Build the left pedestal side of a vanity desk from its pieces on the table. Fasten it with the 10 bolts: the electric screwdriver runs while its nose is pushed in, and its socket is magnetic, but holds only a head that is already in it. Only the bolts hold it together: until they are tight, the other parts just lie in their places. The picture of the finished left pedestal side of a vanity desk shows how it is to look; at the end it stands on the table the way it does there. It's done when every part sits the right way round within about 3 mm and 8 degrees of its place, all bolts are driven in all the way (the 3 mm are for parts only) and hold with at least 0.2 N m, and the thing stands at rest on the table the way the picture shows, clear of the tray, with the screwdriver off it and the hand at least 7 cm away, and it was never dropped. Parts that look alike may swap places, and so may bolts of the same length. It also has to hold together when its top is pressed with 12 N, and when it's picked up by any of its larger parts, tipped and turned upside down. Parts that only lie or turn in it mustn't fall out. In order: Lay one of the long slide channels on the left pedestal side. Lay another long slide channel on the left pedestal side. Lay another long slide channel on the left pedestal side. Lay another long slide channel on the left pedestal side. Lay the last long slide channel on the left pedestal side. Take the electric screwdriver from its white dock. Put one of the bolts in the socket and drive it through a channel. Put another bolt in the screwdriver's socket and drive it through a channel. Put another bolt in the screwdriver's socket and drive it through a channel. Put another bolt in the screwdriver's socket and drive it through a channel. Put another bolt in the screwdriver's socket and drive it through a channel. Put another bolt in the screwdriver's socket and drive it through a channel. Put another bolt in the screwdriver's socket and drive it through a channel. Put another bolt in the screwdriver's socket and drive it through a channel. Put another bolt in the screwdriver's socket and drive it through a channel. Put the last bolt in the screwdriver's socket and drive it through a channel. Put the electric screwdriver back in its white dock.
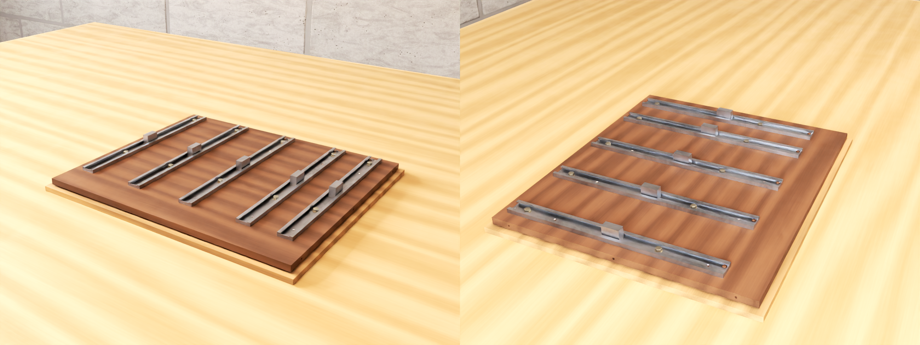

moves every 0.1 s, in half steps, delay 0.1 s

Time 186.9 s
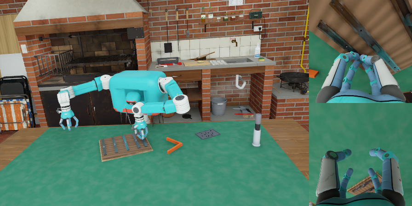C520 R343664619501600500596499527060t500463623i537500623m500537623r463500623e323622688 L466688609502600501404502472004t500507623i512500623m500490623r485500623e534625588

Li493499497m501506497r507499497
Li493499497m501507497r507499497
Li493499497m501507497r507499497
Li493499497m501507497r507499497
Li493499497m501507497r507499497
Li493499497m501507497r507499497
Li493499496m501507496r507499497
Li493499496m501507496r507499497
Li493499496m501507496r507499497
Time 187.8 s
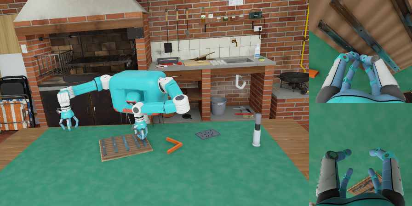C520 R343664619501600500596499527060t500463623i537500623m500537623r463500623e323622688 L466688609502600501404502472004t500507623i512500623m500490623r485500623e534624588

Li493499497m501506497r507499497
Li493499497m501506497r507499497
Li493499497m501506497r507499497
Li493499497m501506497r507499497
Li493499497m501507497r507499497
Lt500497498i495499498m501504498r504499498
Lt500499500i499500500m500501500r501500500
Lt500501500i501500500m500499500r499500500
Lt500503500i502500500m500498500r498500500
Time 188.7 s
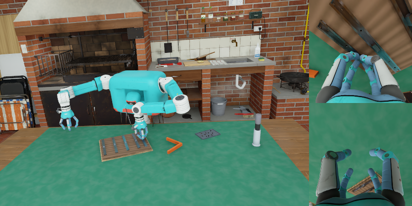C520 R343664619501600500596499527060t500463623i537500623m500537623r463500623e323622688 L466688609502600501404502472005t500507623i513500623m500489623r485500623e534625588

Lt500506500i505500500m500495500r495500500
Lt500512500i510500500m500490500r490500500
Lt500517500i514500500m500486500r486500500
Li510500500m500488500r491500500
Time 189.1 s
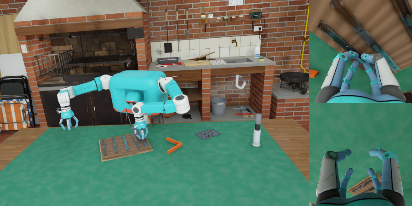C520 R343664619501600500596499527060t500463623i537500623m500537623r463500623e323622688 L466688609502600501404502472014t500513623i517500623m500485623r481500623e534624588

Lr496500500
hold
hold
hold
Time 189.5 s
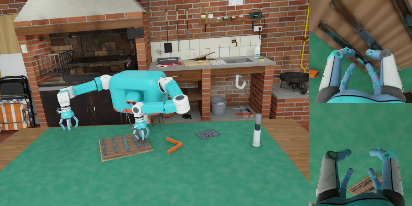C520 R343664619501600500596499527060t500463623i537500623m500537623r463500623e323622688 L466688609502600501404502472039t500526623i526500623m500474623r473500623e534624588

hold
L502494501
L500486500
L500472500
L500460500
L501448503
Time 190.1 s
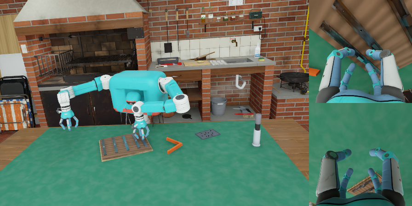C520 R343664619501600500596499527060t500463623i537500623m500537623r463500623e323622688 L466686609502600501404502472040t500527623i526500623m500473623r473500623e534623588

L501442503
L502454501
L500470500
L501484503
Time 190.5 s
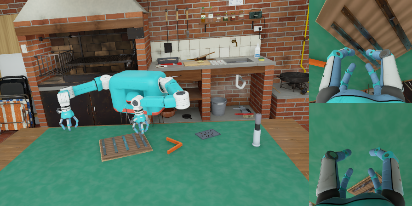C520 R343664619501600500596499527060t500463623i537500623m500537623r463500623e323622688 L466676609502600501404502472040t500527623i526500623m500473623r473500623e535617588

hold
hold
hold
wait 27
R499496502 L500496500 B499500497
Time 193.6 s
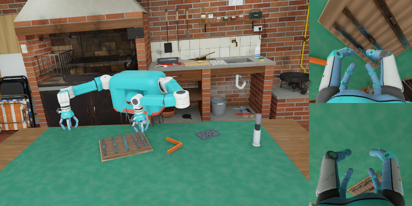C520 R343664619501600500596499527060t500463623i537500623m500537623r463500623e323622688 L466674609502600501404502472040t500527623i526500623m500473623r473500623e535616588

R494496508499502502500 L494496500500502500500 B496500488
R486496524499506502500 L482496501500506500500 B492500474
R475496544498508499500 L472496506500510500500 B489500461
R470496552498510499500 L463498506500510500500 B485499450
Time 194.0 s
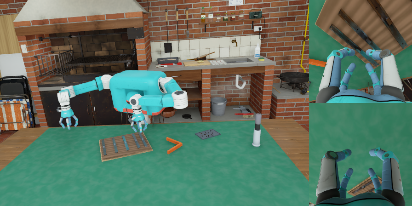C520 R340664626500600500597500522060t500463623i537500623m500537623r463500623e323622696 L463674610502600501403502477040t500527623i526500623m500473623r473500623e530616587

R470498550500510500500 L460498507500510500500 B482497440
R473496549500510500500 L461498510500510500500 B480496429
R475496555500510500500 L462496512500510500500 B478495418
R478496554500510500500 L463496515500510500500 B477494410
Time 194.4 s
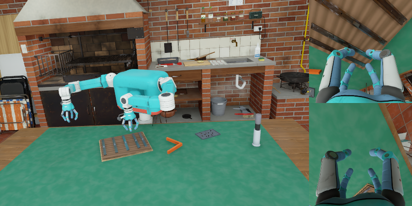C520 R331664656500600500600500504060t500463623i537500623m500537623r463500623e326621733 L448674617502600501400502495040t500527623i526500623m500473623r473500623e509618584

R482496549501510498500 L466498514499510502500 B477492402
R489496543500506500500 L474496515499508502500 B478490401
R492500525 L483498510 B480488404
L495498507500500500500 B483486411
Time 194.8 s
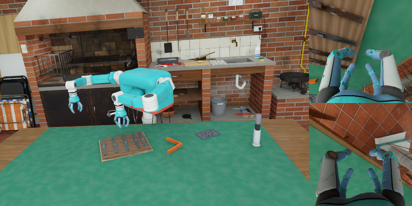C520 R328664707500600499597500475060t500463623i537500623m500537623r463500623e342618777 L430674635502600500403502525040t500527623i526500623m500473623r473500623e483618588

R496496488501498498500 L504498500500496500500 B485484419
R496496474501496498500 L513498495500494500500 B488483430
R496498462500492500500 L520498489500492500500 B492481444
R496498448500488500500 L527498483500488500500 B496479462
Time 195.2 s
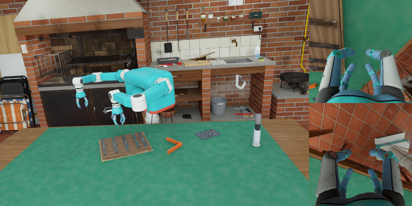C520 R333664732501600499592499461060t500463623i537500623m500537623r463500623e359619799 L423674647502600500408502539040t500527623i526500623m500473623r473500623e467618591

R494498432500486500500 L534498475500486500500 B495478484
R494496420501484503500 L541496469500484500500 B489477500
R503492430501486503500 L542496476500486500500 B480477499
R505492467 L525494493 B471480491
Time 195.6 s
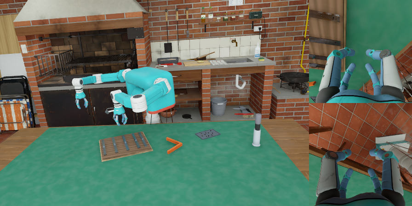C520 R334665723501600500595499468060t500463623i537500623m500537623r463500623e359621791 L430674644503600500405502531040t500527623i526500623m500473623r473500623e474618588

R503498497 L506494500 B462481492
R504498500 L505496498 B454482495
R508496492500498500500 L510498496500498500500 B446484498
R508494486 L513498495 B440485500
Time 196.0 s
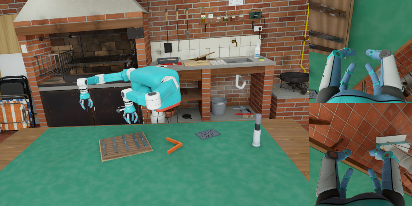C520 R347664721500600500597500475060t500463623i537500623m500537623r463500623e368622790 L449674650503600500403502524040t500527623i526500623m500473623r473500623e495618596

R509496484 L514496493 B436487502
R509498484499498502500 L513498490500498500500 B432489504
R509498484 L513498490 B429491506
R511494489498498499500 L511496494499498502500e515490495 B429494505
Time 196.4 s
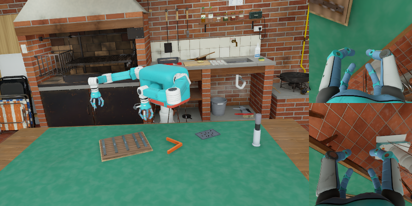C520 R370664723500600500599500484060t500463623i537500623m500537623r463500623e384622794 L478674662503600501401503516040t500527623i526500623m500473623r473500623e529617612

R508498490 L508498492 B430496505
R508498492500500500500 L508496492 B432498506
R508498490 L509498493 B436499508
R507496488500498500500 L511498494 B441500511
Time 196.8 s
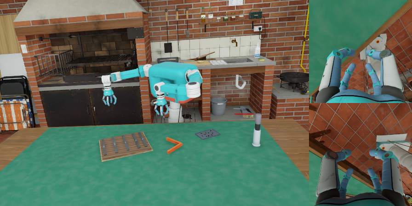C520 R396664732500600500600500491060t500463623i537500623m500537623r463500623e403622804 L507674679502600500400502508040t500527623i526500623m500473623r473500623e562616633

R507498488 L511498494500498500500 B447501511
R506498492 L507496494 B455502511
R504498495 L503498497 B463503511
R503498497 L503498499 B472503511
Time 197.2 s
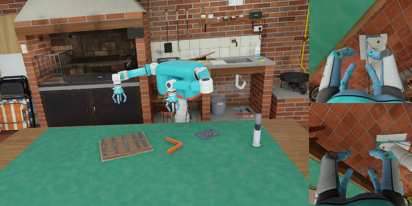C520 R415664741500600500600500496060t500463623i537500623m500537623r463500623e418623812 L529674693502600501400502503040t500527623i526500623m500473623r473500623e586615650

B482503511
B492504509
R497498501 B498504509
R500498500 B502504512
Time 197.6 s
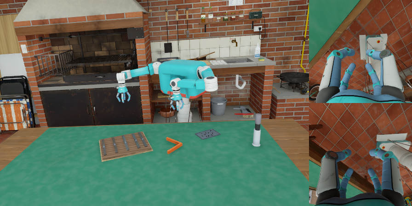C520 R422664745500600500600500497060t500463623i537500623m500537623r463500623e424623816 L536674698502600501400502502040t500527623i526500623m500473623r473500623e595615657

R505496498 L506498500 B504505516
R507498488500498500500 L510498498500498500500 B505505520
R507498483500496500500 L512498496500496500500 B507506524
R510496482500496500500 L514498497500496500500 B509507528
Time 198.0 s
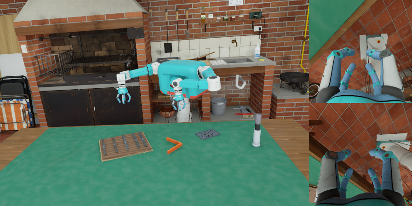C520 R423664736501600500600499503060t500463623i537500623m500537623r463500623e422623807 L540674697502600501400502496040t500527623i526500623m500473623r473500623e601615659

R510498480500496500500 L515498495 B510509530
R511498483 L515496495500498500500 B510510534
R512496486499498502500 L514496497500496500500 B511512537
R512496486499498502500 L514498497 B512514539
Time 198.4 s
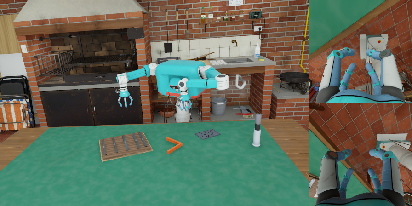C520 R430664712501600500598499519060t500463623i537500623m500537623r463500623e418623783 L552674691502600501402502481040t500527623i526500623m500473623r473500623e618615663

R515498485500498500500 L515498495500498500500 B513515540
R515498489500498500500 L516498498500498500500 B514517543
R515496489500498500500 L515498500500498500500 B515520546
R516498487500498500500 L516498498500498500500 B515522549
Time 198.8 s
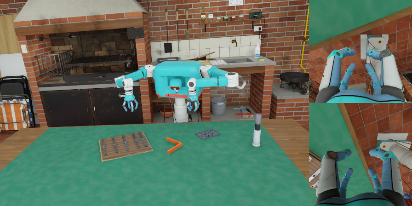C520 R445664683500600500592500539060t500463623i537500623m500537623r463500623e419623749 L568674687501600501408502461040t500527623i526500623m500473623r473500623e638614673

R518498488500496500500 L518496499500496500500 B515524553
R522496490 L519496501 B516527555
R521496491500498500500 L519498501500498500500 B517530556
R520498493500498500500 L517498501 B517532560
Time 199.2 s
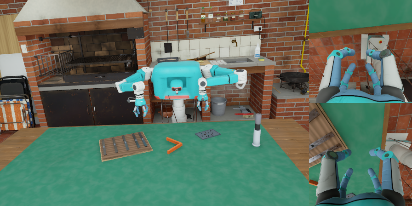C520 R469664652500600500580500559060t500463623i537500623m500537623r463500623e428623711 L588674686501600501420502440040t500527623i526500623m500473623r473500623e659613689

R521496496 L518496503500498500500 B518535561
R520496498500498500500 L517496505 B518537560
R516496498 L514498504 B518540562
R514496502 L513498505500498500500 B519543562
